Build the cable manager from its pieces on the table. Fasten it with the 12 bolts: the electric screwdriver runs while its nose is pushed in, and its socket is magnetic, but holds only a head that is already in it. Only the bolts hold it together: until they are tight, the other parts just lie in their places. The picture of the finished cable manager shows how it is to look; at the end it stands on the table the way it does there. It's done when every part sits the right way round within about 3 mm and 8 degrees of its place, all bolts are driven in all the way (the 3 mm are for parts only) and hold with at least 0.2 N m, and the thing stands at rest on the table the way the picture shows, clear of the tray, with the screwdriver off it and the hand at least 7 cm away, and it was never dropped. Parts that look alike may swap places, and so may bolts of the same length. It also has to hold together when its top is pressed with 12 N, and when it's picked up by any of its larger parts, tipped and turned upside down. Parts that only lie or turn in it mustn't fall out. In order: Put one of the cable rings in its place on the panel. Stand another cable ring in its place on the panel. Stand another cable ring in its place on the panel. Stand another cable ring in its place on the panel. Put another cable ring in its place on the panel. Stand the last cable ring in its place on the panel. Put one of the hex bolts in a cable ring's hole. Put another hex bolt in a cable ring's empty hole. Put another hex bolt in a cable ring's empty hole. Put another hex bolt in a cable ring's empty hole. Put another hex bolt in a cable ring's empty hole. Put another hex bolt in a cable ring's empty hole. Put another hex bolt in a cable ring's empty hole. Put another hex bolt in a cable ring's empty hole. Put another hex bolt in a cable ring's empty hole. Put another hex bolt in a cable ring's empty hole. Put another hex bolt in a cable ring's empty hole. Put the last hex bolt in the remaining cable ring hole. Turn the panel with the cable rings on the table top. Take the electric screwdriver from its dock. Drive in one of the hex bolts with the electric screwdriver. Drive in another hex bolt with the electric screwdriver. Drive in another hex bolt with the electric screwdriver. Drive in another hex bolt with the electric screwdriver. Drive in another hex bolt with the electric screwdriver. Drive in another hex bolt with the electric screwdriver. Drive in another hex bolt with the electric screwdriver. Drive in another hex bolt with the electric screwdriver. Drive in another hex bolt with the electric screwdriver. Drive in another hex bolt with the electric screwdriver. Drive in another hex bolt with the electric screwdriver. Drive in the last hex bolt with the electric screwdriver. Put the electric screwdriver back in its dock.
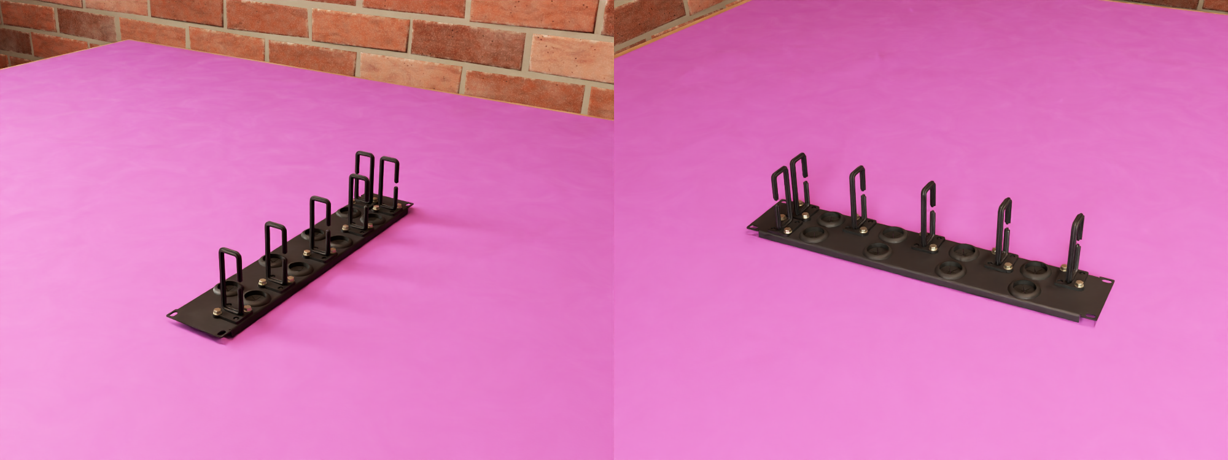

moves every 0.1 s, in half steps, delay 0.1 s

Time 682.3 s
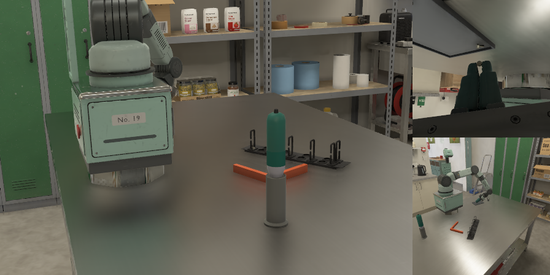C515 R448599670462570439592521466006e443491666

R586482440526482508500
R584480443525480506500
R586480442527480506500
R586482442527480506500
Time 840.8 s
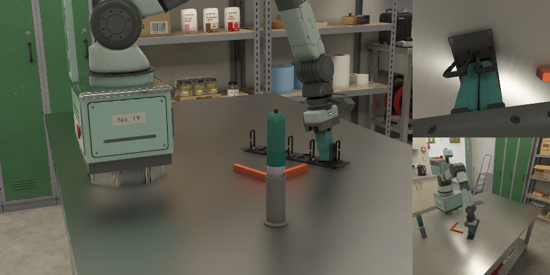C515 R573607590513599489435501424006e529477586

R500500498
hold
R502500498
hold
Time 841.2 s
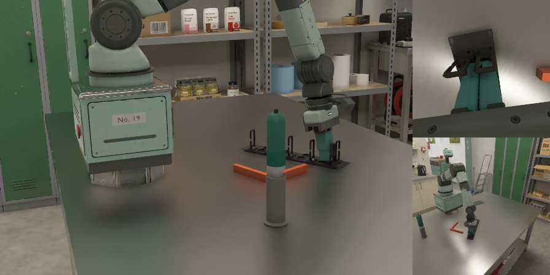C515 R573607590513599489435501424006e529477586

R502500498
R502502498
R500504500
hold
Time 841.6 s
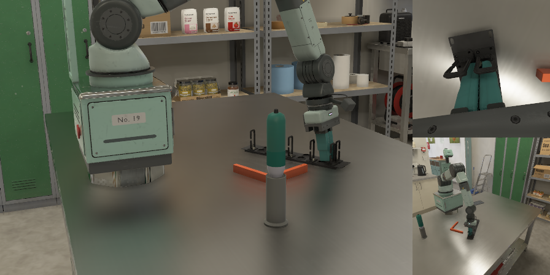C515 R574607590513599489435501424006e529477586

R500504502
hold
hold
hold
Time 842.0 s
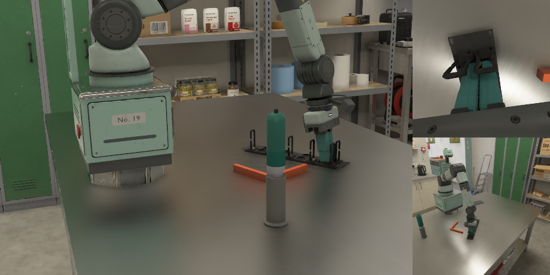C515 R574607590513599489435500424006e529477586

hold
hold
hold
hold
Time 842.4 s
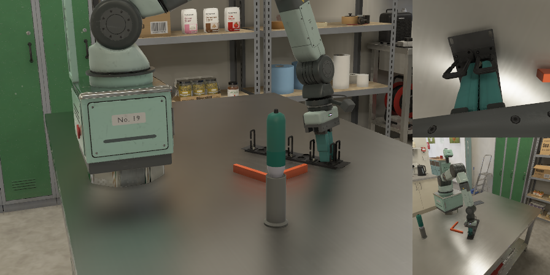C515 R574607590513599489435500424006e529477586

hold
hold
hold
hold
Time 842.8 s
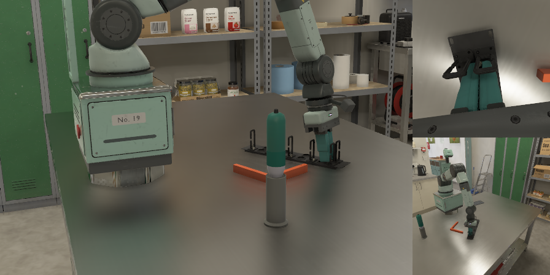C515 R574607590513599489435500424006e529477586

hold
hold
hold
hold
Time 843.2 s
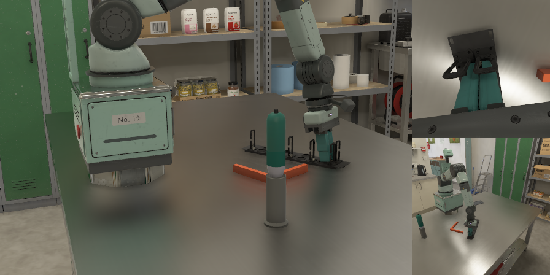C515 R574607590513599489435500424006e529477586

hold
hold
hold
hold
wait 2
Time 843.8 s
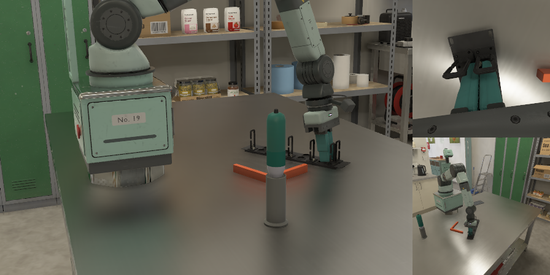C515 R574607590513599489435500424006e529477586

hold
hold
hold
hold
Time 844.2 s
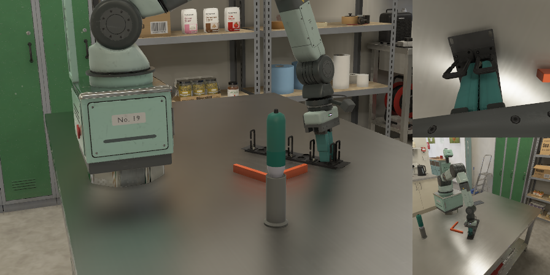C515 R574607590513599489435500424006e529477586

hold
hold
hold
hold
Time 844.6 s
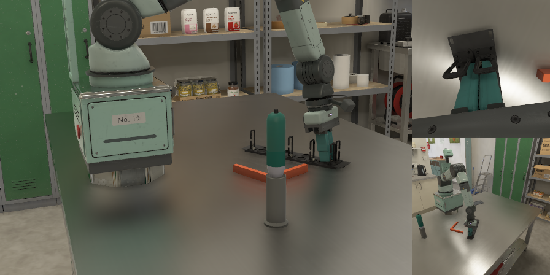C515 R574607590513599489435500424006e529477586

hold
hold
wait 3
R500500502
hold
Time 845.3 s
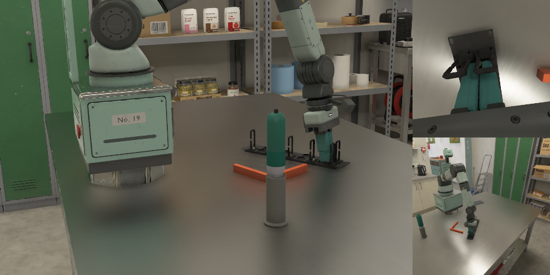C515 R574607590513599489435500424006e529477586

hold
R500498500500500500514
R500498500500500500505
hold
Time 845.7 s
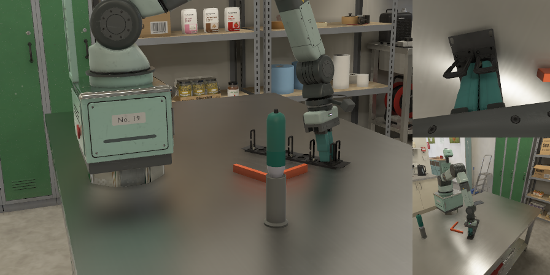C515 R574607590513599489435500424013e529477586

hold
hold
hold
hold
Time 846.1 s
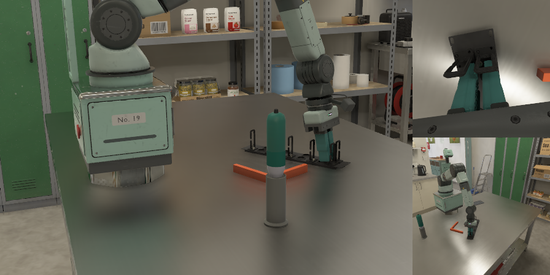C515 R574607590513599489435500424011e529477586

hold
hold
hold
hold
